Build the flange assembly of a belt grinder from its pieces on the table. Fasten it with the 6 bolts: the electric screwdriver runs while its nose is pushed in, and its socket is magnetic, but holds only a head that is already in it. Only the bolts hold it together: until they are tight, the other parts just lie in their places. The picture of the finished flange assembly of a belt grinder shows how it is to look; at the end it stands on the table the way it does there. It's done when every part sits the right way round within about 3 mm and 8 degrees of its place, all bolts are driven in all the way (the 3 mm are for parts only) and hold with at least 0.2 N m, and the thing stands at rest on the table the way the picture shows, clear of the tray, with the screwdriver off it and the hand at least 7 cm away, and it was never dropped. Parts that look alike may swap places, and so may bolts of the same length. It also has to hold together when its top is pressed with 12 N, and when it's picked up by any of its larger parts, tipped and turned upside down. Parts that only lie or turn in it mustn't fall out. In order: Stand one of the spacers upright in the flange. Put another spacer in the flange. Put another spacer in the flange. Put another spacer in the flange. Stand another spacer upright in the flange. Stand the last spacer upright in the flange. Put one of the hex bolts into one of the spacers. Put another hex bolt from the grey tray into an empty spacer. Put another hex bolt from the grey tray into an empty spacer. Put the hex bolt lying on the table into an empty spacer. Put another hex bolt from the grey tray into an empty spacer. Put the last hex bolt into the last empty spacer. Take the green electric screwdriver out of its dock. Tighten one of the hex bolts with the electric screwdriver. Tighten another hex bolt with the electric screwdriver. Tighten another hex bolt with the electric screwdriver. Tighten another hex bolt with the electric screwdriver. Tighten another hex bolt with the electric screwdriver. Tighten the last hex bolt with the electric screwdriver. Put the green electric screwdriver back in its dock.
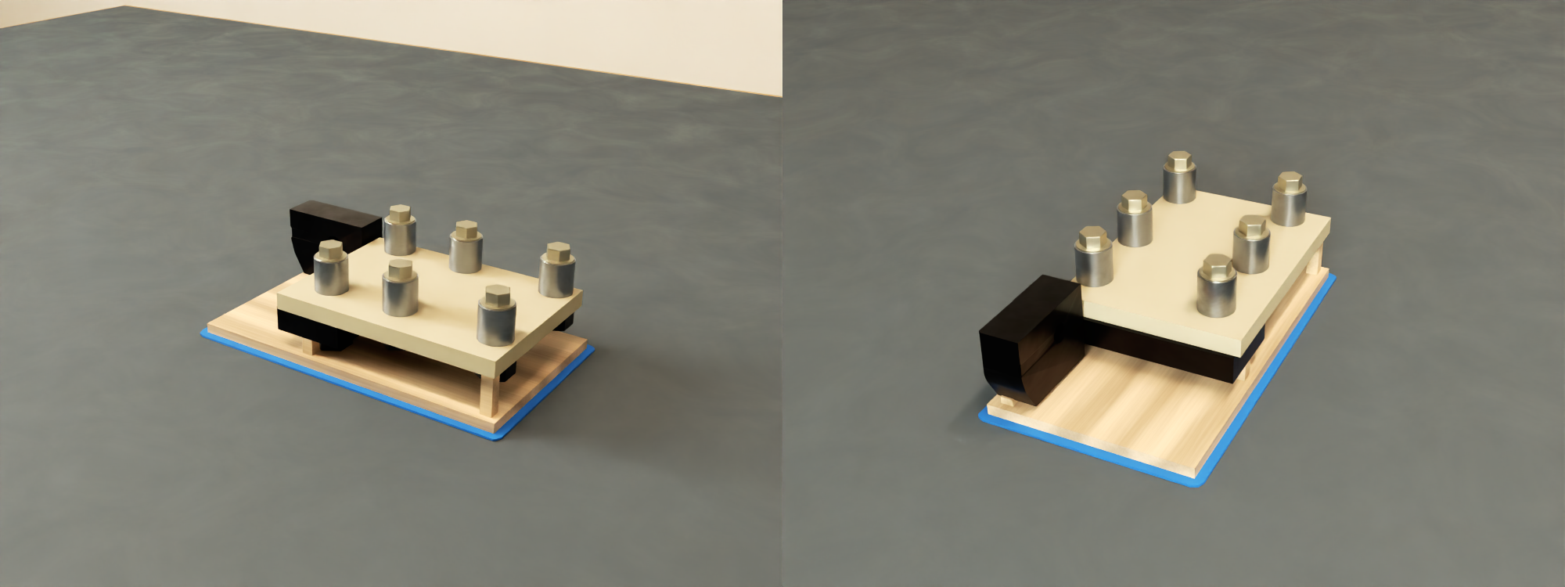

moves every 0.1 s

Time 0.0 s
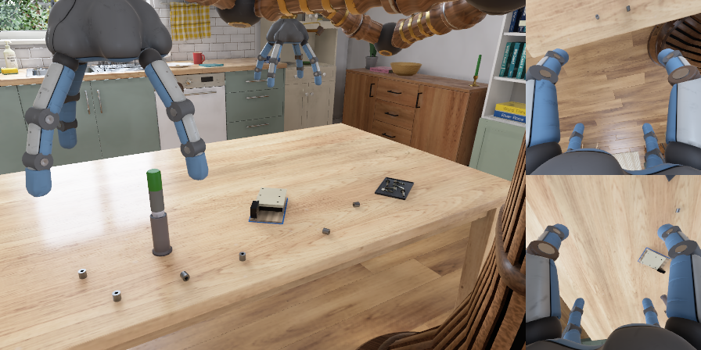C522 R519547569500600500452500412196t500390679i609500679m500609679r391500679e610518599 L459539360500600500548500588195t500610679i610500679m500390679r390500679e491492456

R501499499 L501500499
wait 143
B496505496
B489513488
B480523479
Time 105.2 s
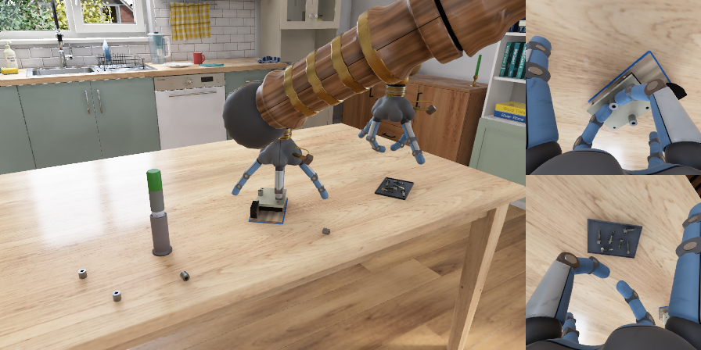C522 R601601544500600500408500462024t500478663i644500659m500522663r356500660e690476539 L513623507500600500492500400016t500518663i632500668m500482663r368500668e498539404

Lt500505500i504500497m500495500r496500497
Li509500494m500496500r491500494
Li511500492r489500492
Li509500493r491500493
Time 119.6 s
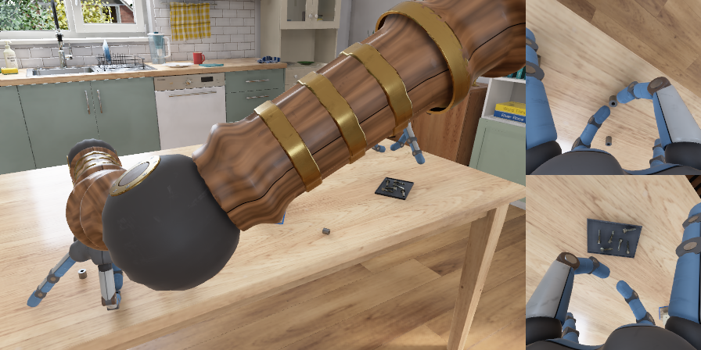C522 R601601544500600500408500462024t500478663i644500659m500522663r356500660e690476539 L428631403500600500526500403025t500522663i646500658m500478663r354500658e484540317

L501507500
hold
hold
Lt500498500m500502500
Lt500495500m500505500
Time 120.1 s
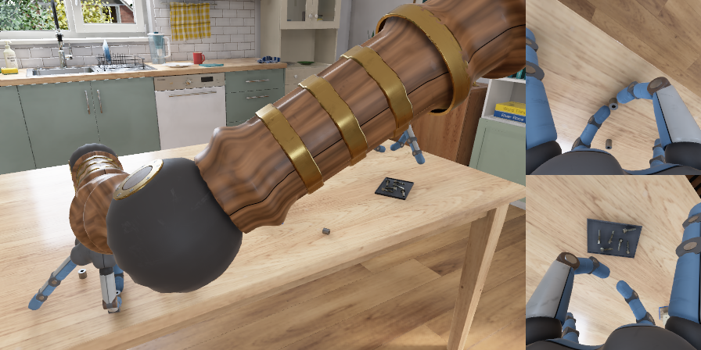C522 R601601544500600500408500462024t500478663i644500659m500522663r356500660e690476539 L428632403500600500526500403023t500521663i646500658m500479663r354500658e484541317

Lm500505500
Lt500495500m500505500
Lt500495500m500505500
Lt500495500m500505500
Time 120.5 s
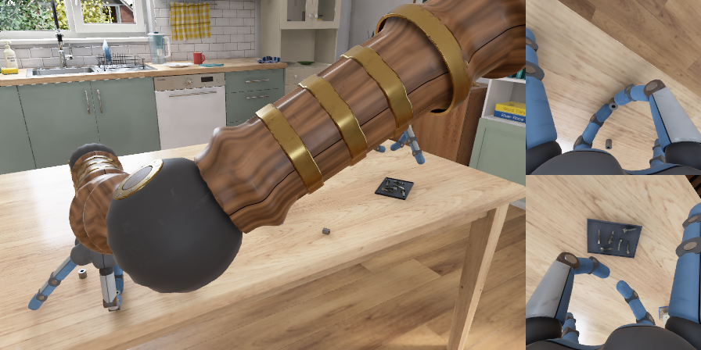C522 R601601544500600500408500462024t500478663i644500659m500522663r356500660e690476539 L428632403500600500526500403012t500516664i646500658m500484664r354500658e484541317

Lt500499499m500502498
Lt500499497i495500505m500503496r505500504
Lt500499497i492500506r507500506
Lt500497498i492500506m500504497r508500506
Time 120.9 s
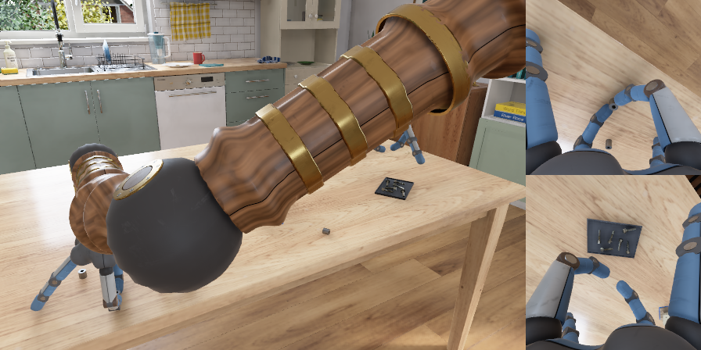C522 R600601544500600500408500462024t500478663i644500659m500522663r356500660e690476539 L428632403500600500526500403012t500516662i640500662m500484662r359500662e484541317

Li494500505m500504499r508500506
Li494500504r507500505
Li494500504r505500504
Li496500503r504500503
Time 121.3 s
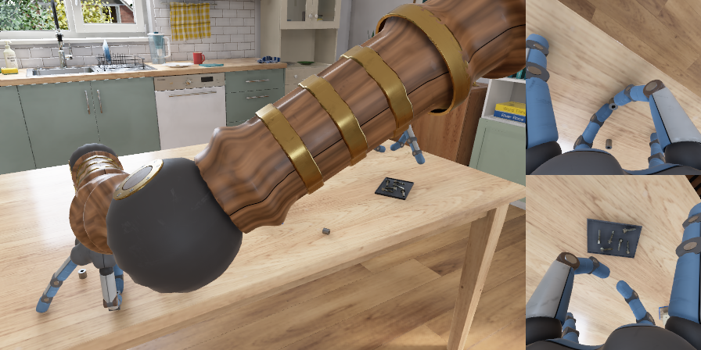C522 R601601544500600500408500462024t500478663i644500659m500522663r356500660e690476539 L428632403500600500526500403012t500515663i634500667m500484664r366500667e484541317

Li497500502m500504497
hold
hold
hold
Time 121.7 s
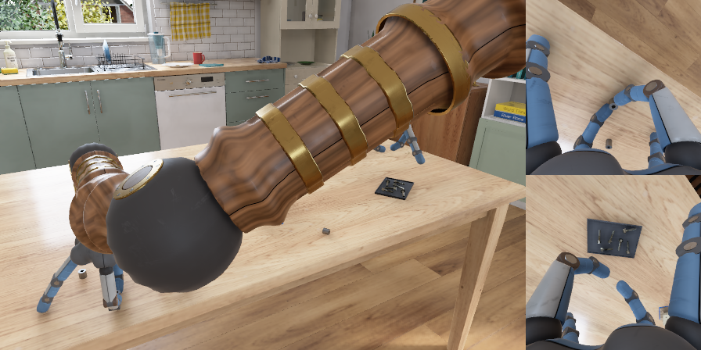C522 R601601544500600500408500462024t500478663i644500659m500522663r356500660e690476539 L428632403500600500526500403012t500515663i633500667m500484663r367500667e484541317

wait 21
L500497499
L501491500
L502482502500499500500
L505473505
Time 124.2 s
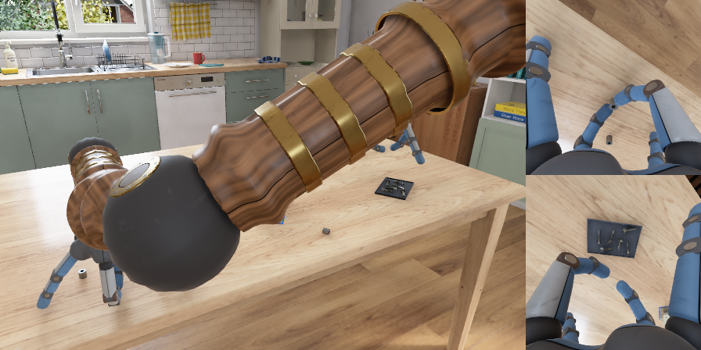C522 R600601544500600500408500462024t500478663i644500659m500522663r356500660e690476539 L428628404500600500527500404012t500515663i632500668m500484663r368500668e484540317

L508464508500499500500e492486500
L510456511500498500500
L511450513
L513449514500499499500e488480506
